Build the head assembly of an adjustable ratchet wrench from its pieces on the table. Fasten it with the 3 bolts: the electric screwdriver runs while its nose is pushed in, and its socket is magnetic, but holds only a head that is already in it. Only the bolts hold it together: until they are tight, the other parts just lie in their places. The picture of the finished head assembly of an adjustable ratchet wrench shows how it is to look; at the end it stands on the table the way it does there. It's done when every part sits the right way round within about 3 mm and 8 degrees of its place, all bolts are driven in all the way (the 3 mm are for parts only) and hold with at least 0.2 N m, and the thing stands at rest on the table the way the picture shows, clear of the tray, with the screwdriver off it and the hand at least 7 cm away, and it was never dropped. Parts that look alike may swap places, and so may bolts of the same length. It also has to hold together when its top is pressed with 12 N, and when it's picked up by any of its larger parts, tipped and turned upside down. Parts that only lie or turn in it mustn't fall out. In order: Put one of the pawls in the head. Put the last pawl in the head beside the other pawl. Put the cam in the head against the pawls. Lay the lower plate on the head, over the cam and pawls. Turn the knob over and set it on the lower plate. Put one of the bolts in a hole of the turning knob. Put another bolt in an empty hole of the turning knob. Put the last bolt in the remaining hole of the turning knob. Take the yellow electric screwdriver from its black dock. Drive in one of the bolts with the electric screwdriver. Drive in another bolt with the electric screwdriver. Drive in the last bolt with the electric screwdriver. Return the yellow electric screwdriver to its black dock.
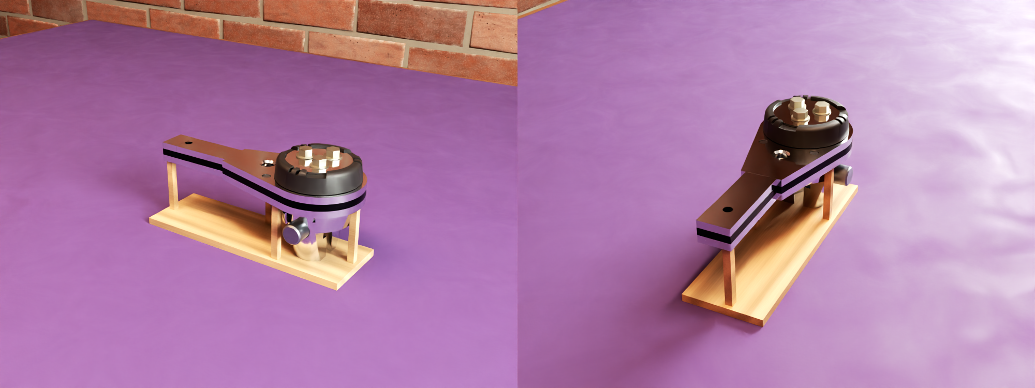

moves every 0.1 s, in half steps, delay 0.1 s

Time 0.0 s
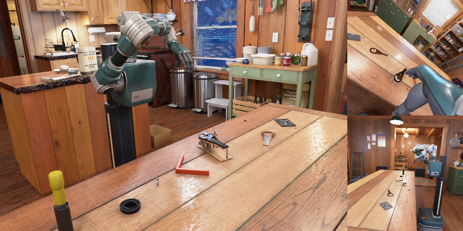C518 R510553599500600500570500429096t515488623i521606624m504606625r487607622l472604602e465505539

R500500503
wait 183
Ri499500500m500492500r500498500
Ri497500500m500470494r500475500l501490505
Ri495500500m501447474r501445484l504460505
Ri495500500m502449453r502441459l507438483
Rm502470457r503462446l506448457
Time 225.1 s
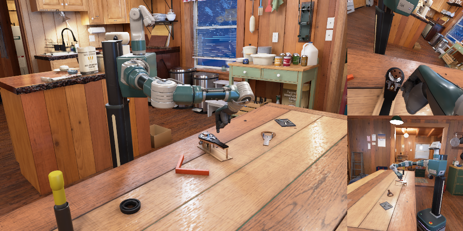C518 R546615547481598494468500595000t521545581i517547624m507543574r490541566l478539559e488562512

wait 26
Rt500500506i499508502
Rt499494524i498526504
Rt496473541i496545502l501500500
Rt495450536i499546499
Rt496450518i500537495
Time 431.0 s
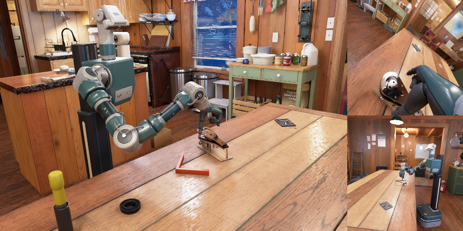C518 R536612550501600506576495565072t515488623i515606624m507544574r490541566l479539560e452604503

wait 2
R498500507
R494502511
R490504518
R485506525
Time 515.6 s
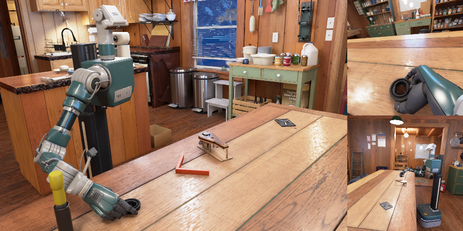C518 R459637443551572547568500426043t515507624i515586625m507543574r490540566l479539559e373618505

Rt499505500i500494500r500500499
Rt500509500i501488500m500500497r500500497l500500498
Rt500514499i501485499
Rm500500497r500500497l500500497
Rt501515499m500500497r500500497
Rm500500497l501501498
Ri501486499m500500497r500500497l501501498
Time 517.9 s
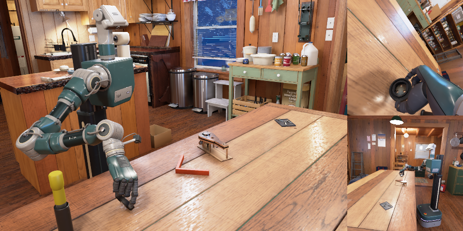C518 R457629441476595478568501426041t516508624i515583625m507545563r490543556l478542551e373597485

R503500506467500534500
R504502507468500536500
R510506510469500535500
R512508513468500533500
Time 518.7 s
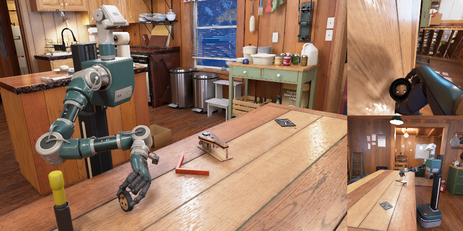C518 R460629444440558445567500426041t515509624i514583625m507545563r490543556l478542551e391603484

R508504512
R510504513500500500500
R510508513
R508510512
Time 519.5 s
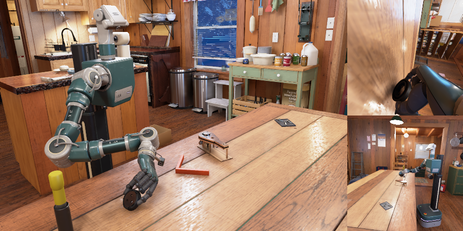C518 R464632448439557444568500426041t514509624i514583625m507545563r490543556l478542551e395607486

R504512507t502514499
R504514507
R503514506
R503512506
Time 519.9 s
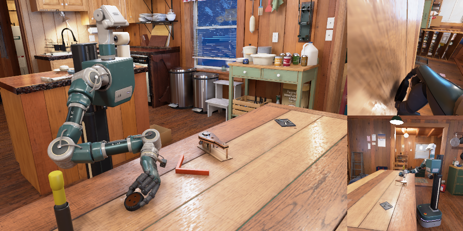C518 R466635449439557445567500426040t516509624i515583625m507545563r490543556l478542551e397609487

R503508503
R501506501
hold
hold
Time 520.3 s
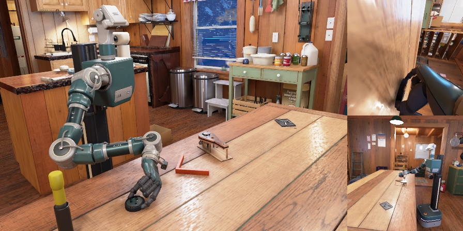C518 R466637450439557445567500426040t516509624i515583625m507545563r490543556l478542551e397609488

Rt500513499
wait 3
Rt500512499i501488499
Rt500505500i500495500
Rt500499500i500501500
hold
Rt500498500i500502500
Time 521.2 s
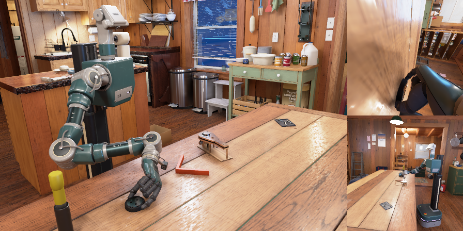C518 R466637450439557445567500426042t516508624i515584625m507545563r490543556l478542551e397609488

Rt500498500i500502500
Rt500496500i500504500
Rt499491500i500509500m500499505r500498504l500500503
R500500503t499489500i500512500m500498507l500499503
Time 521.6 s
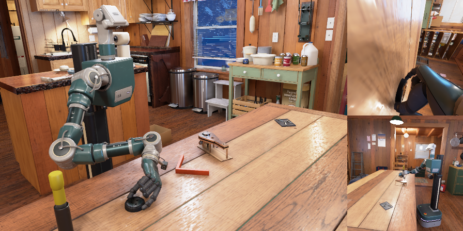C518 R466637450439557445567500426049t516503625i515590625m507545564r490543557l478541551e397609488

Rt499492500m500499508r500498507l501498506
Rm500500506r500500504l500499504
Rm500500504r500500504l500500503
Rm500500503l500500502
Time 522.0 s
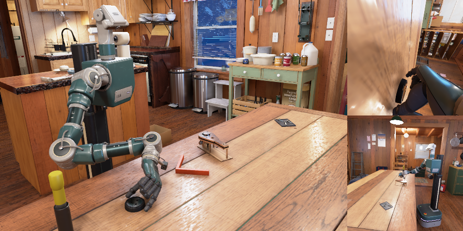C518 R466637450439557445567500426061t515495625i515599625m507544572r490541563l478540557e397609488

R500494503r500500502
R500490503r500500502
R497484500506496494500l500500501
R493478498513490485500r500499501
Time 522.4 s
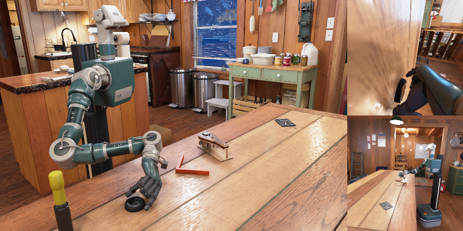C518 R466636450441559445568500427061t515495625i515599625m507543574r490541565l479540559e396609487

R489476497525484477500l500499501
R489480494533480471500
R490482493539478466500
R487482493542476466500
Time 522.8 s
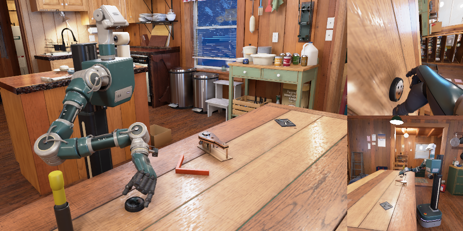C518 R465632448462581454578501437061t515495625i515599625m507543574r490540566l478539560e382600484

R489480491545476469500
R492482491546476470500
R493484490546476473500
R492486488545478474500
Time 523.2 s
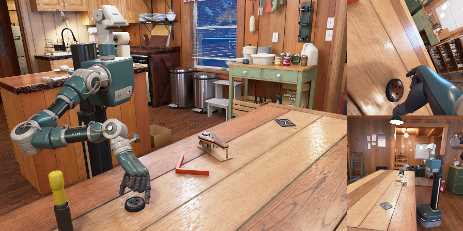C518 R464630447488597480588501453061t515495625i515599625m507543574r490540566l478539560e367588483

R493488490536482480500
R496492493526488487500
R497496497514494495500
R497498500506498497500
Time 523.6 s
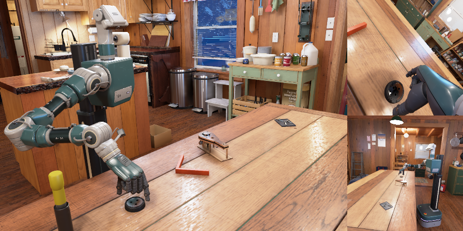C518 R464628446500600499592500462061t515495625i515599625m507543574r490540566l478539560e365587484

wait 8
R500498503
hold
hold
hold
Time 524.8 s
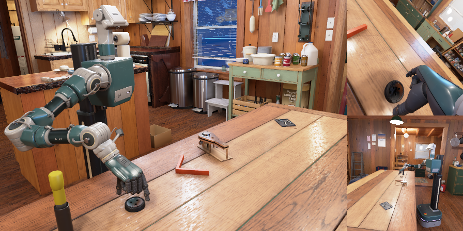C518 R464628446500600500592500462061t515495625i515599625m507543574r490540566l478539560e365587484

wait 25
Rt500503500i500497500
R500502503t500504501i500495501
R498504504t501514502i501486502m500500498r500500498l501501498
R498506504t501524501i501476501m500500497r500500497
R501508504t501525500i502475500m500500497r500500497l501501497
R501512507t500518498i501484498m500500497r500500497
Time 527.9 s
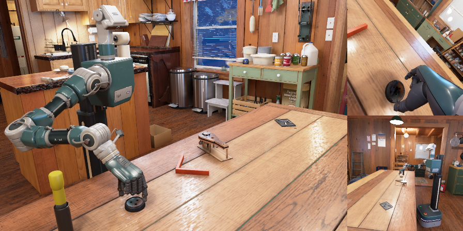C518 R463629446500600500592500462033t516513626i516578627m507544572r490540564l479540558e365588485

R501510507t499481498i499521498m500500503r500500502l500500502
R501510507r500500502l500499503
R500510506
R498510504r500500502
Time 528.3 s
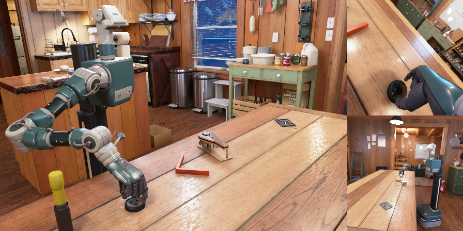C518 R464632447500600500592500462050t515503625i515592626m507543574r490540565l479539559e365589485

R498508504
R501508504
R501510504
R500510506
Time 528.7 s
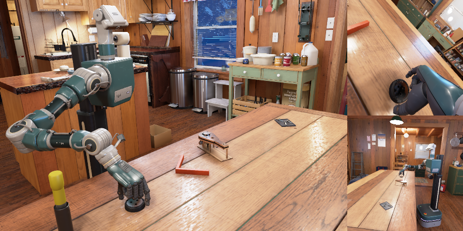C518 R464634447500600500592500462056t515499624i515595625m507544574r490540566l479539559e365590486

R500510508
R501508507
R501504504
R500502503499500501500
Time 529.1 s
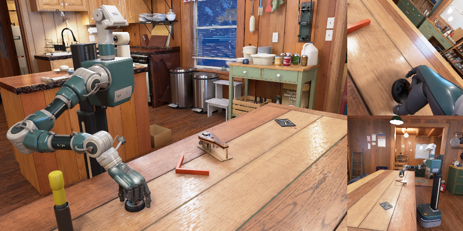C518 R464636448500600500592500462056t515498624i515595625m507544574r490540566l479539559e365591486

R497502503
R497502503
R497502503
R500502503
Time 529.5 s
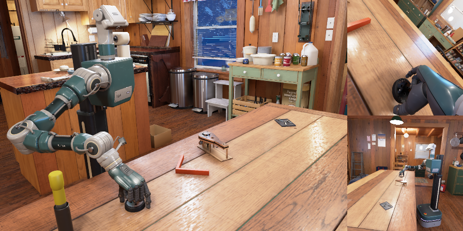C518 R464637448500600499592500462056t515498624i515595625m507544574r490540566l479539559e365591486

R500502503
R499504501
R499498501
hold
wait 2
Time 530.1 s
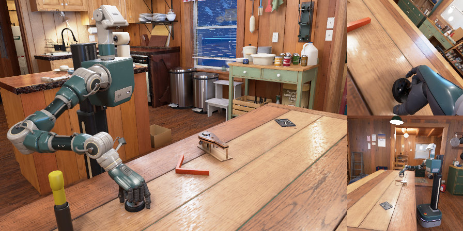C518 R464637448500600499592500462056t515498624i515595625m507544574r490540566l479539559e365591486

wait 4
Rt500505500i500494500
R500498503t500506500
Rt500506500i500493500
Rt500506500i500493500
Rt500506500i500493500
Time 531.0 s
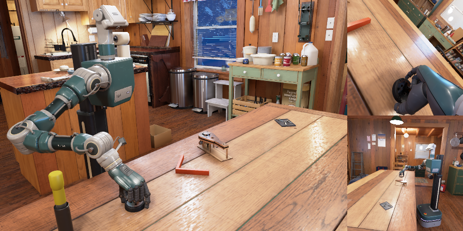C518 R464637448500600499592500462046t515505624i515588625m507544574r490540566l479539559e365591486

Rt500505500i500493500
Rt500505500i500498500
Rt500506500i501492500m500500499r500500499
Rt500514500i501485500m500500497r500500497l500500498
Rt501521498i502477498
Rm500500497r500500497l501500497
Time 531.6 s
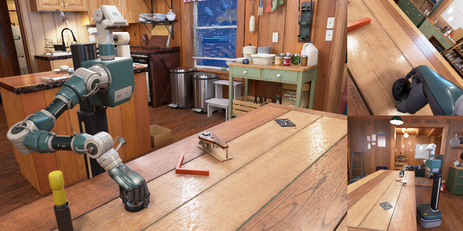C518 R464637448500600499592500462040t515509624i515585625m507544572r490540564l479539558e365591486

Rt501521498m500500497r500500497
Rm500500497r500500497l501501497
Ri502478498m500500497r500500497
Rm500500497r500500497l500500498
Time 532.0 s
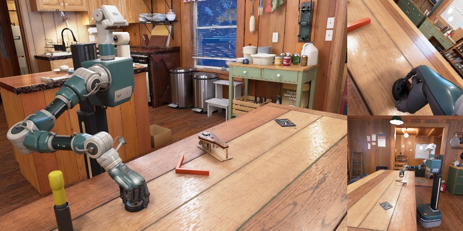C518 R464637448500600499592500462040t515509625i515584625m507544569r491540561l480540555e365591486

Rm500500497r500500497l500500498
Rm500500497l500500498
Rm500500497r499501498
Rm500501498l500501499
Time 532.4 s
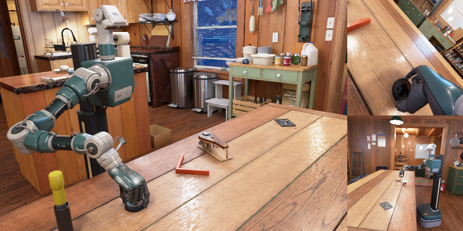C518 R464637448500600499592500462040t515509625i515584625m507544565r491540558l479540553e365591486

Rm500501498l500501499
Rr500501499
Rr500502499l500501499
hold
hold
Rr500501499
hold
hold
Rt502521497
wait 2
Rt501520498
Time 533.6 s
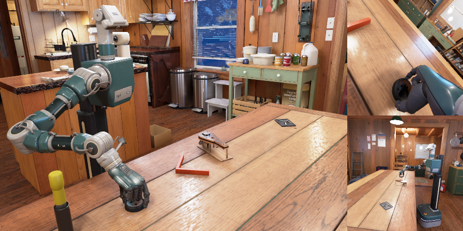C518 R464637448500600499592500462040t515510624i515584625m507545563r490543556l478542551e365591486

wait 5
R500496503
R500490503
R501480507
R504468510t501521498
R511460520
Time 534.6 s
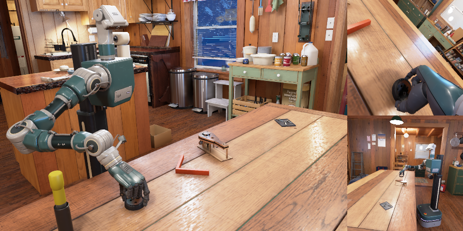C518 R464634449500600499592500462040t515509624i515584626m507545563r490543556l478542551e365590486

R522456532500498500500
R533456546
R542460556
R549462566
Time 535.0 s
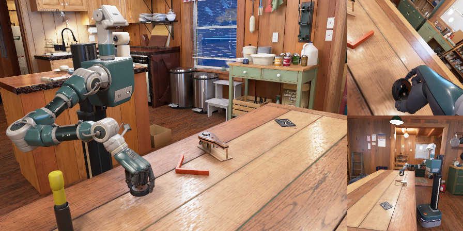C518 R471625458499600499593500463040t515509624i515584626m507545563r490543556l478542551e368587482

R553460571501498499500
R555460572
R556462571499498499500
R553462571499498499500
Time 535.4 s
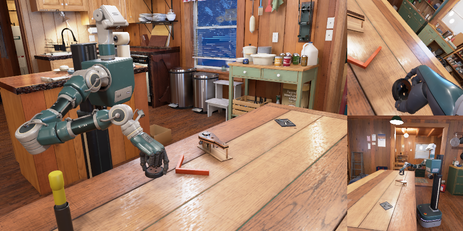C518 R483617472500600499593500464040t515509624i515584626m507545563r490543556l478542551e380590479

R548462571
R548464571500498500500i501479497
R549466569500498500500
R548470562
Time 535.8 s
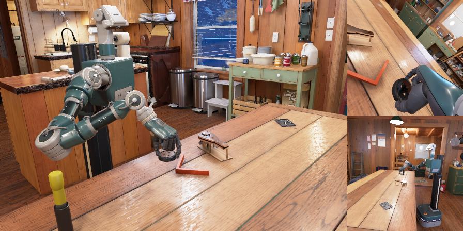C518 R494609487500600499594500465040t515509624i515584625m507545563r490543556l478542551e398596478

R540476553500498500500
R527482540
R518488527
R509494516
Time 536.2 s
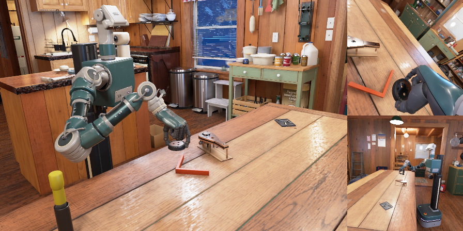C518 R501606495500600499594500466040t515509624i514584625m507545563r490543556l478542551e410598480

hold
hold
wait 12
Rt500522498
hold
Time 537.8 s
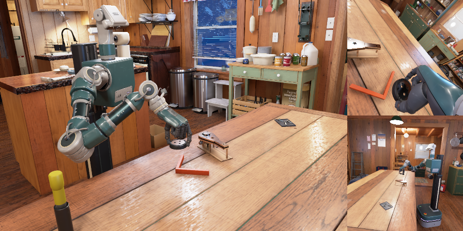C518 R501606496500600499594500466040t515509624i514583625m507545563r490543556l478542551e411599480

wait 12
Rt502522498
hold
hold
hold
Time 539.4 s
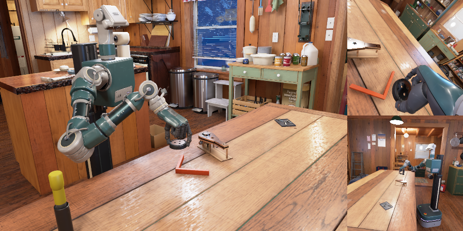C518 R501606496500600499594500466040t515509625i514583625m507545563r490543556l478542551e411599480

hold
hold
Rt501522497
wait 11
Rt500522498
hold
hold
hold
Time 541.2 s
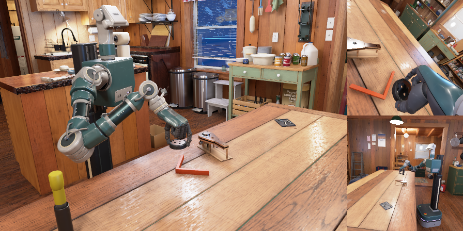C518 R501606496500600499594500466040t514509624i514584625m507545563r490543556l478542551e411599480

hold
Rt502522498
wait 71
R500496503
R500492503
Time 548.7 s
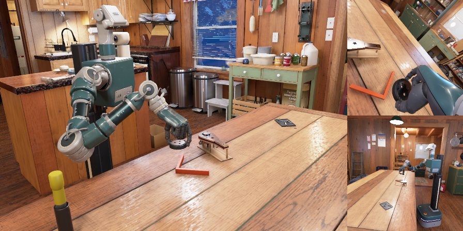C518 R501606496500600499594500466040t515509625i514584625m507545563r490543556l478542551e411599480

R500488503
R503482509
R507476516
R515476530
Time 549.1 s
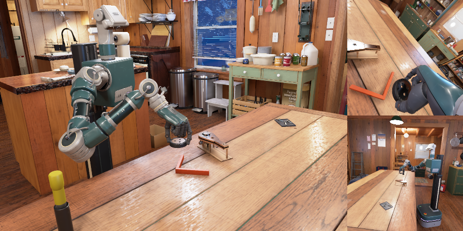C518 R502603497500600499594500466040t515509625i514583625m507545563r490543556l478542551e414598480

R521482546
R531494564497500500500
R538504577
R543512586
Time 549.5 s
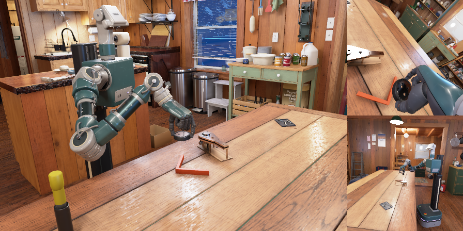C518 R507601507500600498594499465040t515509625i514583625m507545563r490543556l478542551e427599484

R543514586499502501500
R544516587
R546516586
R544518585499500499500
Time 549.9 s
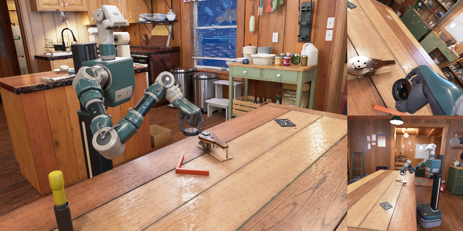C518 R517604526499600498594500465040t515509625i514583625m507545563r490543556l478542551e443602494

R543520580
R539520573497502500500
R534520565
R523520550
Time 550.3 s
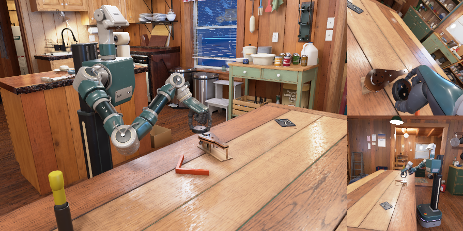C518 R526609542499600496593500464040t515509625i514583625m507545563r490543556l478542551e454604504

R515516533
R508512517
R503510509
hold
